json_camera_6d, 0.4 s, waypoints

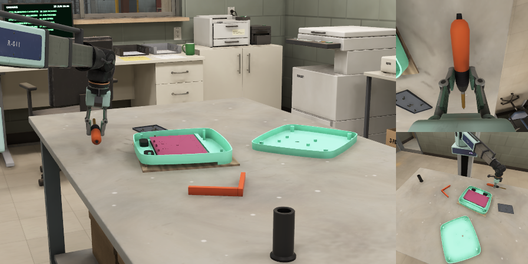R -323 -6 1814, -12 94 31, -97 -5 -23, 29. Base. Camera 473, -1 -97 -23
{"arm": {"position": [-0.323, -0.006, 1.814], "rotation": [0.206, 0.328, -0.922, -0.971, -0.050, -0.234], "gripper": 0.029}, "base": [0.000, 0.000, 0.000]}

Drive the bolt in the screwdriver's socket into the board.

{"arm": {"position": [-0.309, -0.013, 1.808], "rotation": [-0.259, 0.435, -0.863, -0.912, -0.405, 0.070], "gripper": 0.019}, "base": [0.000, 0.000, 0.000]}
